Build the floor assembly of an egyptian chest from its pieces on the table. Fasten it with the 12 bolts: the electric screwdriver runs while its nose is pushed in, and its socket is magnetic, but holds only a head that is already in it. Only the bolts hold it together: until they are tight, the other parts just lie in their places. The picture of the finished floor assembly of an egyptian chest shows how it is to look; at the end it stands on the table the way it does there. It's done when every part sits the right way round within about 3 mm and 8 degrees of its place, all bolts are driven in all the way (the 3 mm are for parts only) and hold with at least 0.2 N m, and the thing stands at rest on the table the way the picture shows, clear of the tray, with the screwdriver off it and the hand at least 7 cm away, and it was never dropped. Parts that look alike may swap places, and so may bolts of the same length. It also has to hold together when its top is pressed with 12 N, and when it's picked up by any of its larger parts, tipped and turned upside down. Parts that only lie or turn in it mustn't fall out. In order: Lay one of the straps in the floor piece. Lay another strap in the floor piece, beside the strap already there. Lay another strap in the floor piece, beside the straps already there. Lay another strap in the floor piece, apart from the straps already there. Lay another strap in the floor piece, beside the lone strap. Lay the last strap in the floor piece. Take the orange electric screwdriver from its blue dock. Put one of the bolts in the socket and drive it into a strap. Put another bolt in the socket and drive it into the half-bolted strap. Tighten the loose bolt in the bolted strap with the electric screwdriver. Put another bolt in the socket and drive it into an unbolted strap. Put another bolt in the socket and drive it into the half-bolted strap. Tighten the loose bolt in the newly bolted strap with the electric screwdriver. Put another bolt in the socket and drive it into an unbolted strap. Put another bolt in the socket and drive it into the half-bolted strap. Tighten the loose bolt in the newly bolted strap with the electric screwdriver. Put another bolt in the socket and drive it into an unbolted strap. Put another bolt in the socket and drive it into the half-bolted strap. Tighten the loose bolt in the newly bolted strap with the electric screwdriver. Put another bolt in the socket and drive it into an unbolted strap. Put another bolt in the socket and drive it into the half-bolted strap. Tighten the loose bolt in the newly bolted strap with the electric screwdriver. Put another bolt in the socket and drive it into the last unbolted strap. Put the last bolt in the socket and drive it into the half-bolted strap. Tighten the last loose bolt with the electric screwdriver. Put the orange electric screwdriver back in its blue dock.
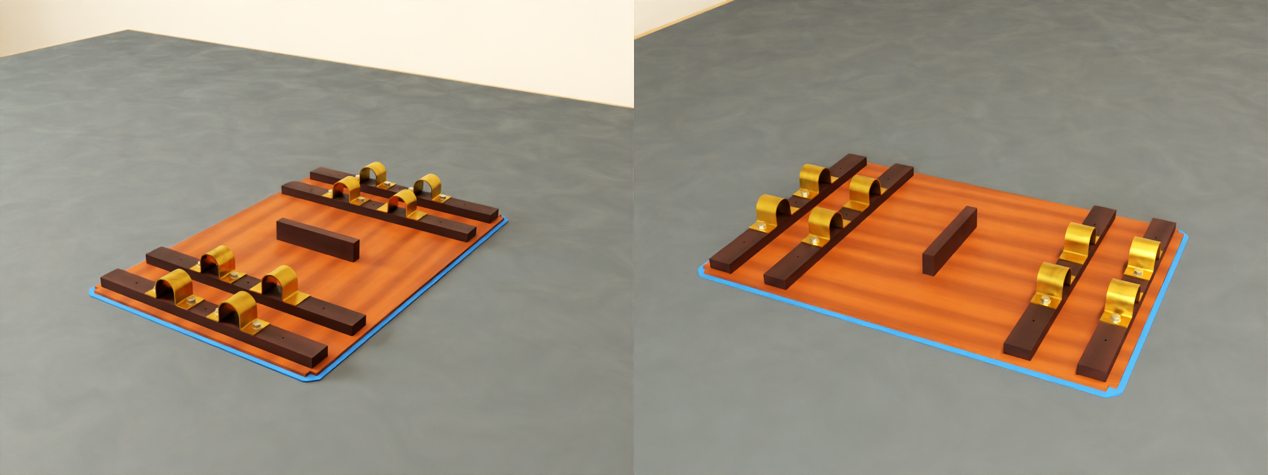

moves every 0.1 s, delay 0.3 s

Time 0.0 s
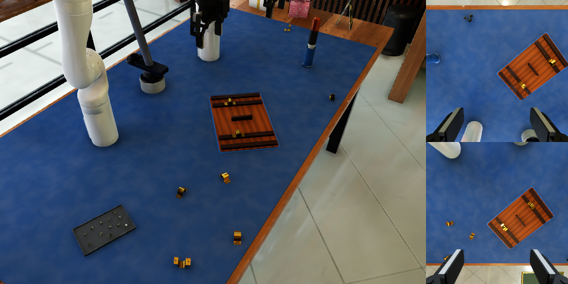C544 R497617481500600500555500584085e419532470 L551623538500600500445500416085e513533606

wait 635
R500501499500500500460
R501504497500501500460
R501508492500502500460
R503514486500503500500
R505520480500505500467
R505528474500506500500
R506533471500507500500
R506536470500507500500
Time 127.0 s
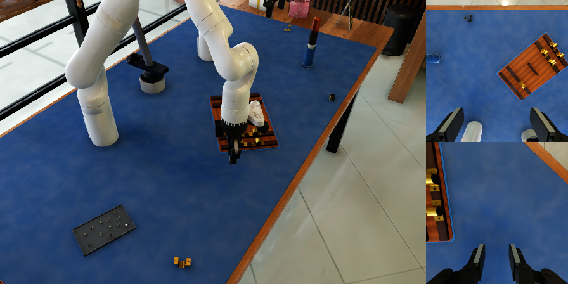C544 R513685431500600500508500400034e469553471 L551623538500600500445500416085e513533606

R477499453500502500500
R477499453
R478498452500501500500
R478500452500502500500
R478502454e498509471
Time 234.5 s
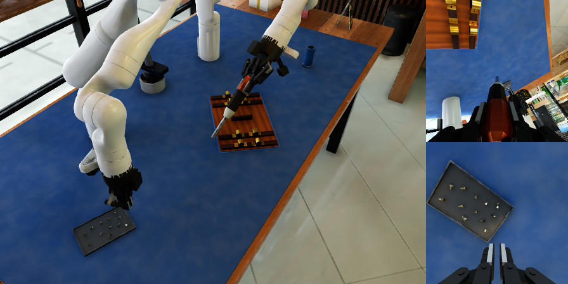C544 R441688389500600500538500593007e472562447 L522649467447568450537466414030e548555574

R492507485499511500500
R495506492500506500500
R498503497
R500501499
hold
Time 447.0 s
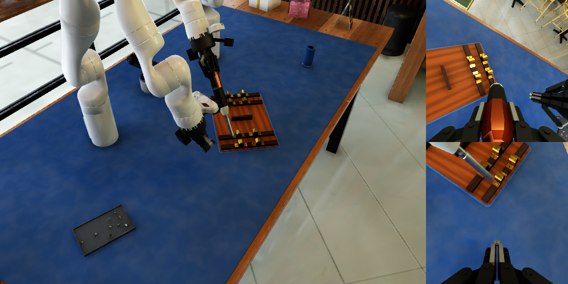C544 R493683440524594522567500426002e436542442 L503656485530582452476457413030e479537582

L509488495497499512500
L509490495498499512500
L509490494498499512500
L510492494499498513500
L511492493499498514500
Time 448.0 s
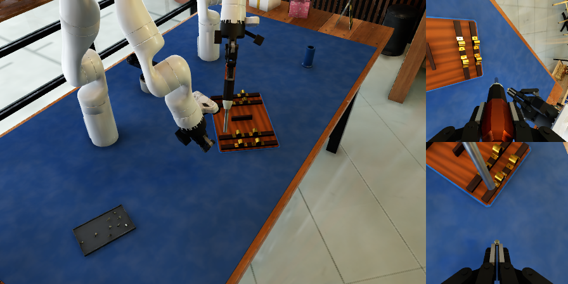C544 R493683440524594522567500426002e436542442 L513646480493584446505446416030e509535588

L516504483503498524500
L513507483503499521500
L509508485502499518500
L504509489501499513500
L501507492501499508500
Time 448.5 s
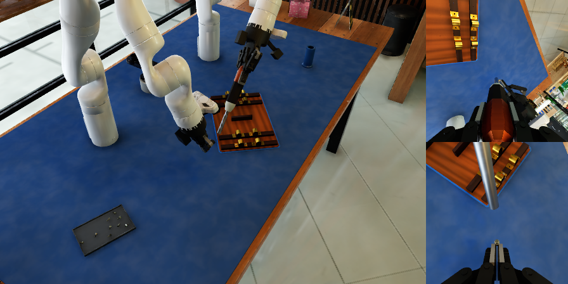C544 R493683440524594522567500426002e436542442 L521645472463577448528455415030e531544580

L499505495
L498503497
hold
L500500500
hold
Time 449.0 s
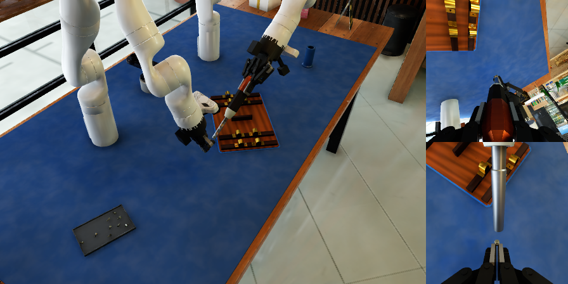C544 R493683440524594522567500426002e436542442 L523649467449569449537465414030e544553572

hold
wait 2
L500499501499500501500
hold
L500499500500500501500
hold
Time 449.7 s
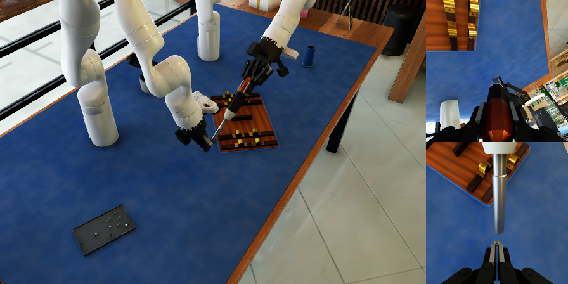C544 R493683440524594522567500426002e436542442 L523650467449569449537465414030e544553572

hold
hold
hold
hold
hold
hold
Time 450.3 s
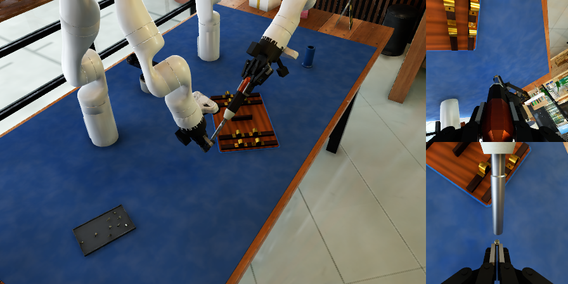C544 R493683440524594522567500426002e436542442 L523650467448569449537465414030e544553572

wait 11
L500501500
L499503499
L497506498
L495508496
L494508496
R500499500 L496507497
L497504498
L498502499
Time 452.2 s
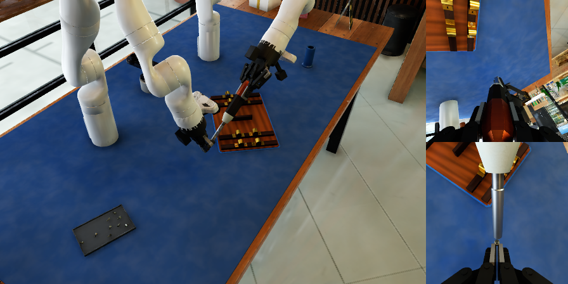C544 R493683440524594522567500426002e436542442 L521653466448569449537465414030e545555570

R501501501 L498501499
R501500501 L497500498
R500499501 L496498497
L496496496501500499500
L493494495503500496500
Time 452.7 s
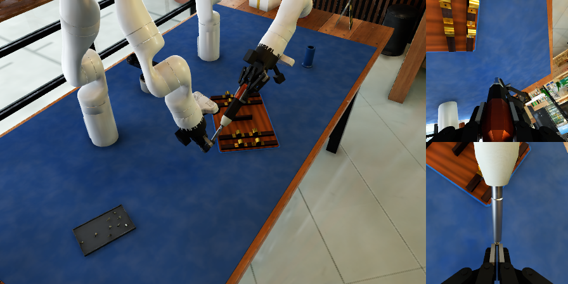C544 R493683440524594522567500426002e436542442 L520655465448569449537465414030e545556569

L490491492505500493500
L488489490507500491500
L487489490507500491500
L490492492507495496500
L495497495509487504500
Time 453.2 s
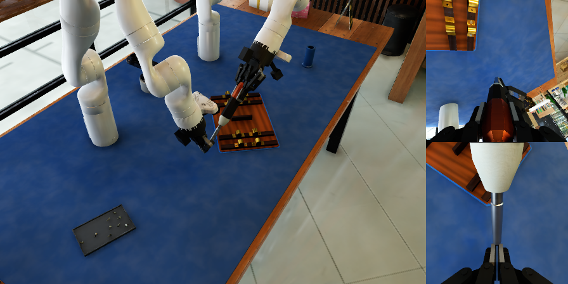C544 R493683440524595522567500426002e436542442 L517651462453576455534469411030e539553566

L499500498510481509500
L499501499510478511500
L498501499511478510500
L498500499511479510500
L499500500510479510500
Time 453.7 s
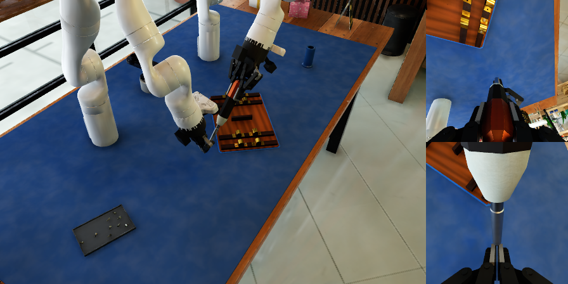C544 R493683440524595522567500426002e436542442 L515648460460583461552485416030e528552561

L499500500510478510500
L498500499511478510500
L499499499511478510500e490500494
L499500500511479510500
L499500500510479510500
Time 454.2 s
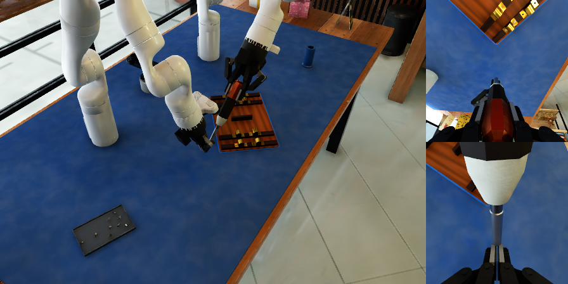C544 R493683440524594522567500426002e436542442 L514648460460583462581512442030e524551560

L499500500511478510500
L499499499511478511500
L500500499508483508500
L500500499504492504500
hold
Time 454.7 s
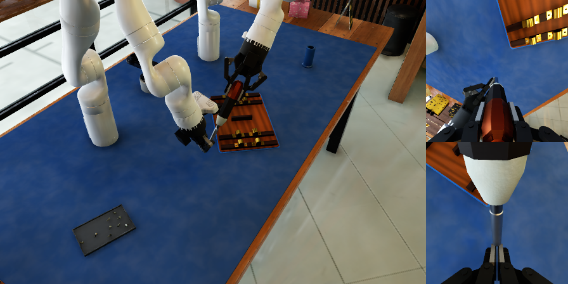C544 R493683440524594522567500426002e436542442 L514648460459583463591537482030e520551557

hold
hold
hold
hold
hold
hold
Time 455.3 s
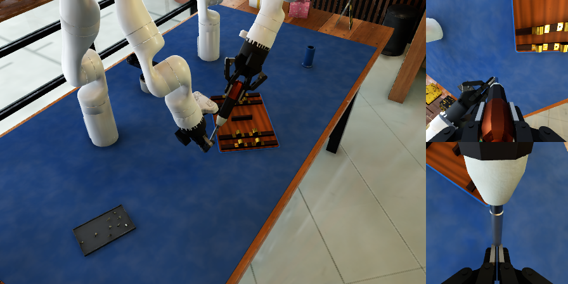C544 R493683440524594522567500426001e436542442 L514648460459583463590542494030e520552557

hold
L499500500
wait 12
R501500500500500500510
hold
hold
hold
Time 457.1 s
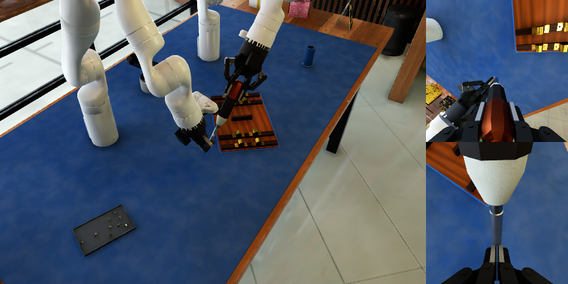C544 R493683440524594522567500426001e436542442 L514648460459583463591542494030e519552557

R499500500
hold
L501498500
L501498500
L501498500
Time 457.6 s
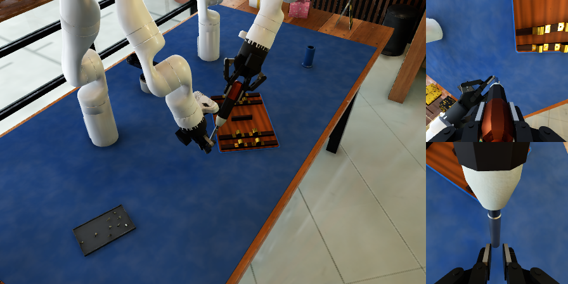C544 R493683440524594522568500426016e436542442 L514649460459583463591542494030e519552556

L502497501
L503495501
R500498500 L505492502499502499500
R499497499 L506490504499504497500
R496494496 L508489505498509494500
R491492493499500500492 L509489504497514491500
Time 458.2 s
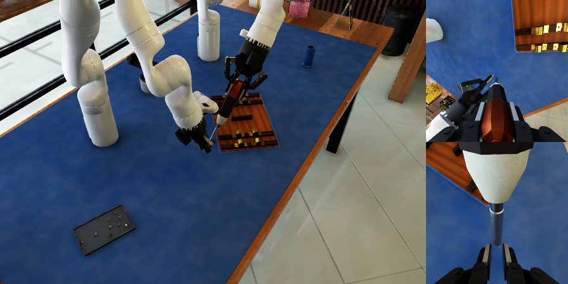C544 R493683440524594522567500426016e436542442 L515647460459583463591542494030e520552557

R484491488499500501500 L511490504496519488500
R477493484498499502500 L511492504495524485500
R471497478497499503500 L511494504496528484500
R467500477497498504500 L510495503497529484500
R464504475497498504500 L511498503497530484500
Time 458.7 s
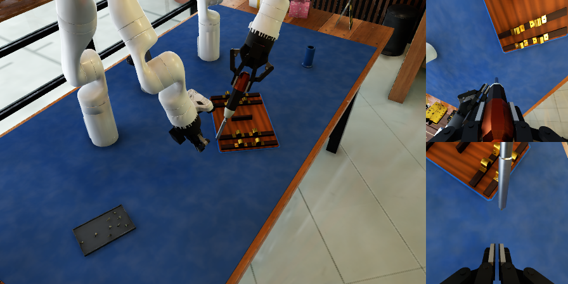C544 R488680436523595521568500426006e432540444 L520642462465588469592526470030e520551558

R463506474496498504500 L510499502497530485500
R462508473496498504500 L510502502499529486500
R463508473496499504500 L510503502500529487500e496508488
R464508473496499504500 L509504502501529488500
R464508473496498504500e499502493 L509506502501528489500
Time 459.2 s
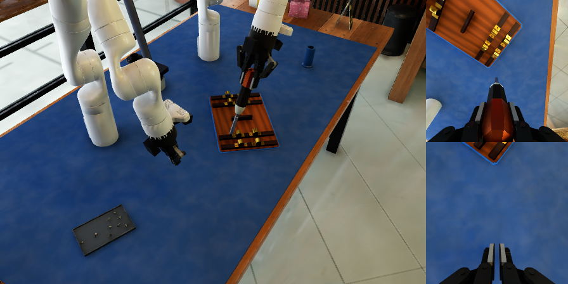C544 R470681423517597516570499429006e426539444 L525641464478595480566499425030e519553555

R463510473496498505500 L509507501502527490500
R462512474496498505500 L509508501503527491500
R462513474496498504500 L509510501503527491500
R462514474496499504500 L508513501503525492500
R463515474496499505500 L505513501503520494500
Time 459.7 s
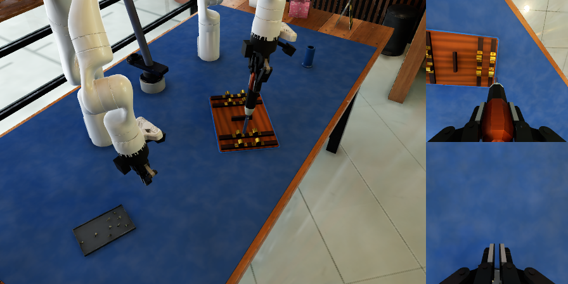C544 R451685408510599509572499431006e423540439 L530644465491599490518492402030e518557549

R465515475496498504500 L504514501503515496500
R468515477496498504500 L503513501502510497500
R472516480497499503500 L502513501502505498500
R480515485498499503500 L500508500
R487513490 L500504500
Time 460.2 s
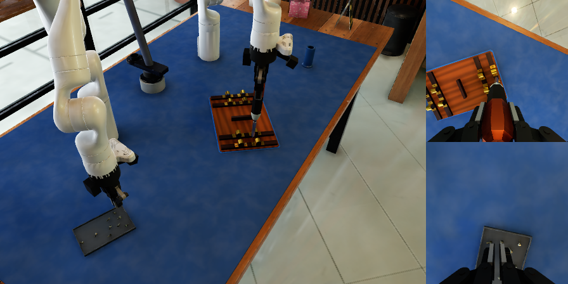C544 R432693395503600503575500433006e420543430 L534652466500600498480498402030e518561544

R494509495499500501500 L500502501500500500500
R497507498
R501503500499500500500 L500499500
hold
hold
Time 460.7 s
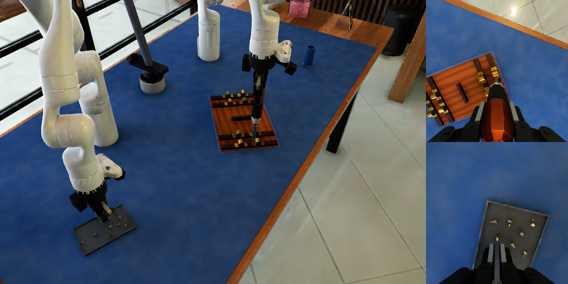C544 R424700389500600500575500434006e419548421 L534656466501600499477500403030e518563543

R500500500
hold
hold
hold
hold
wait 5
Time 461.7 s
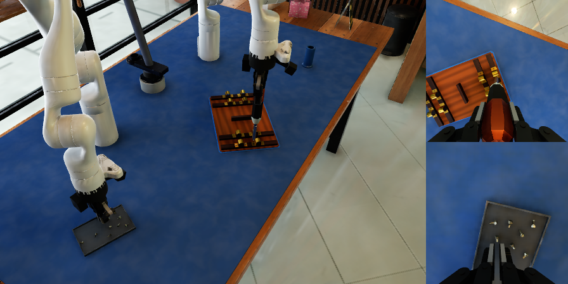C544 R424700389500600500575500434006e419548420 L534655466501600499477500403030e518563543

hold
hold
hold
hold
hold
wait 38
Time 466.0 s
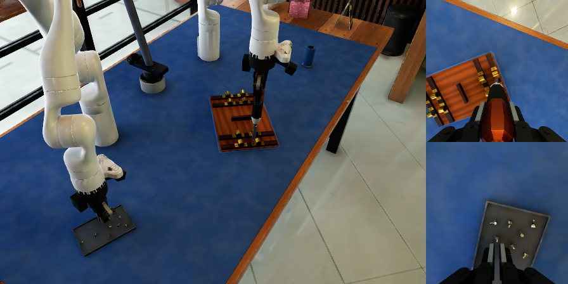C544 R424700389500600500575500434006e419548420 L534655466501600499477500403030e518563543

hold
hold
hold
hold
hold
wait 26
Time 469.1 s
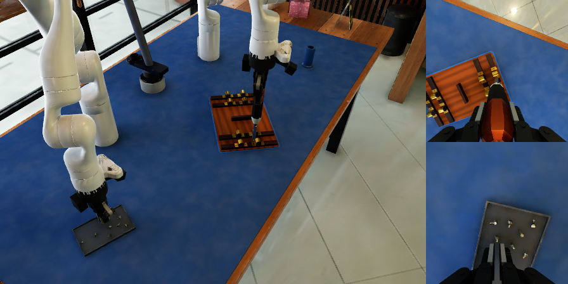C544 R424700389500600500575500434006e419548420 L534655466501600499477500403030e518563543

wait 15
R500501500
R500502500 L500501500
R500504501 L500503500
R500505501 L500505499
R500506500 L500505499
R500506499 L499505500
R500505499 L500504500
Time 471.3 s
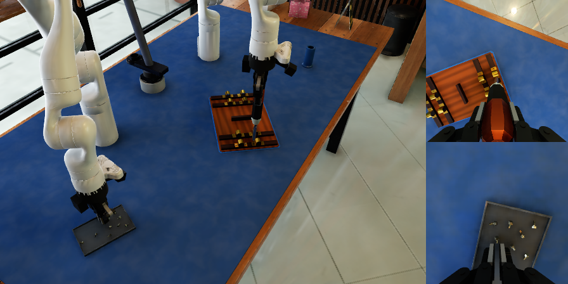C544 R424702389500600500575500434006e419549420 L534656466501600499477499403030e518563543

R500503500 L500503500
R500502500 L500502499
L500501500
L500500500
hold
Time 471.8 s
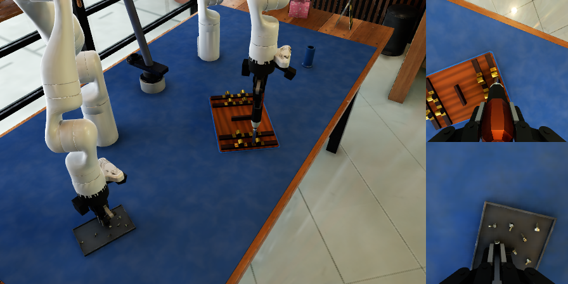C544 R424704389500600500575500434006e419550417 L534659466501600499477500403030e518564542

hold
R500502500500499500495
hold
hold
hold
hold
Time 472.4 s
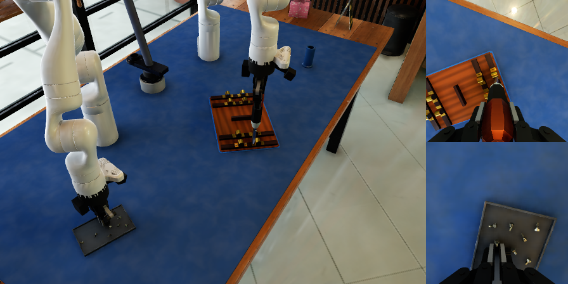C544 R424704389500600500576500435006e419550417 L534660466501600499477500403030e518564542

hold
R500501500
R500497500
R500492500
R500488500
R500489500
hold
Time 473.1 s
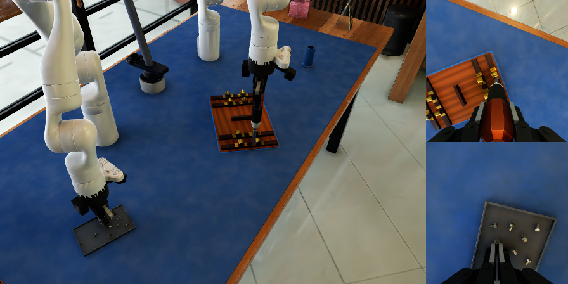C544 R424703389500600500576500435002e419550418 L534660466501600499477500403030e518564542

hold
R500500500
hold
hold
hold
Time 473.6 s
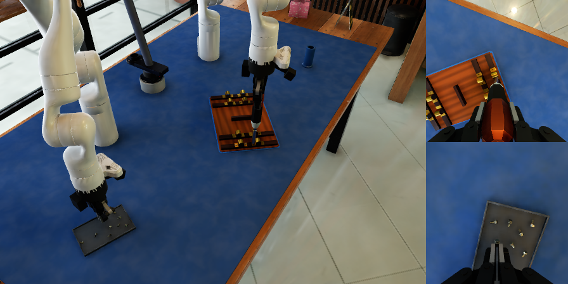C544 R424699389500600500576500435002e418548421 L534660466501600499477500403030e518564542

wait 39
L500500501
L500501501
L500501500
L500501500
L500502500
hold
hold
hold
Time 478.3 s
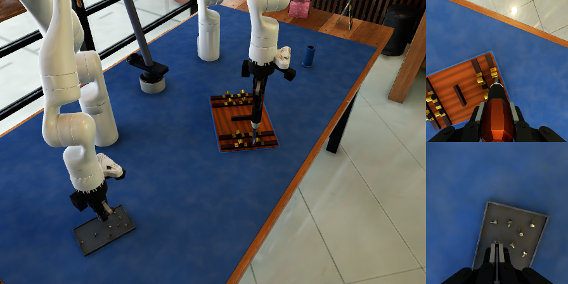C544 R424699389500600500576500435002e418548421 L534660466501600499477500403030e518564542

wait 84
R501498501 L500503500
R503495502501501500500 L500505500
R508491505502501498500 L500506500
R514488508503501497500 L500507500
R521485513504501496500e500492513
R528483517506501494500
R534482520507501492500
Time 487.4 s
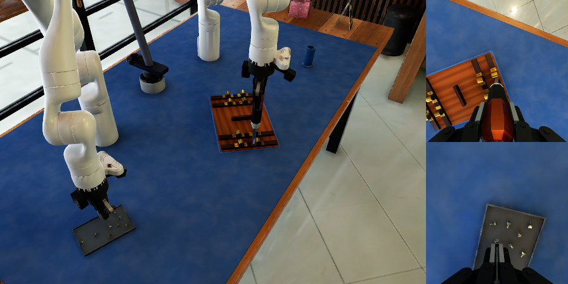C544 R425697390501600501575500434002e418547423 L534660466501600499477500403030e518564542

R538483523508502491500
R540485526508502491500
R540489528509502491500
R540490528509502491500
R540491529510502490500e501502497
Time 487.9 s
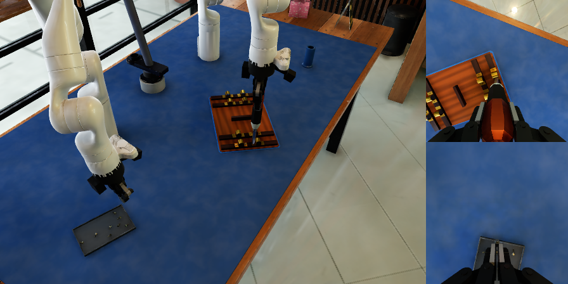C544 R440689399512599511574499432002e416543430 L534661466501600500477500403030e518564541

R541493529510502490500
R541495530510502491500
R541497530509502491500 L500502500
R541499531509502490500 L500500501
R539501530509502491500 L500500501
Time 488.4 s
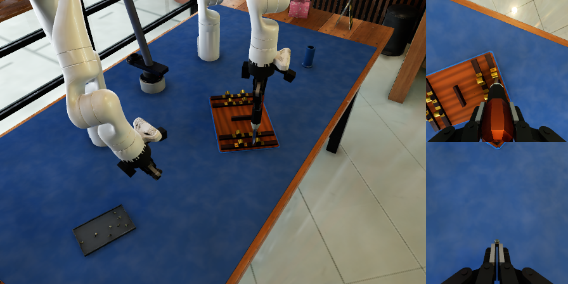C544 R461683414527593526571499430002e417543430 L534661466501600500477500403030e518564541

R537502527509502492500
R533503525507502493500
R529503523505501494500
R522503519504501496500
R515502515
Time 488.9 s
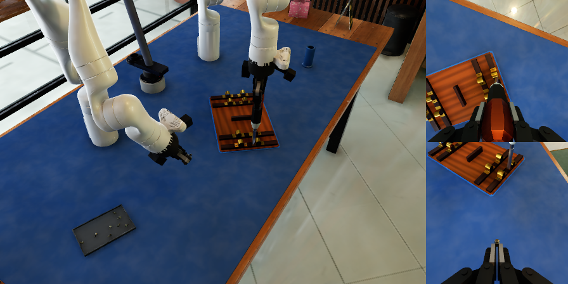C544 R482683430541583539569500427002e420548422 L534660466501600499477499403030e518564542

R508501510
R505501506500500499500
R503500503
hold
hold
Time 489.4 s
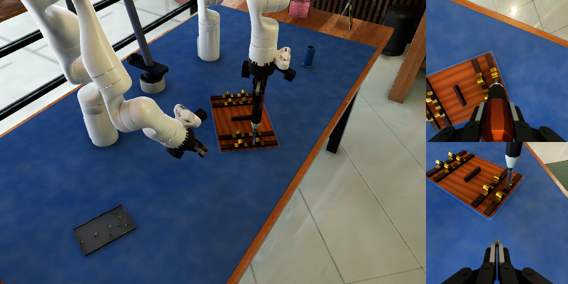C544 R492684439546578543568501426002e423551417 L534660466501600499477499403030e518564542

hold
hold
hold
hold
hold
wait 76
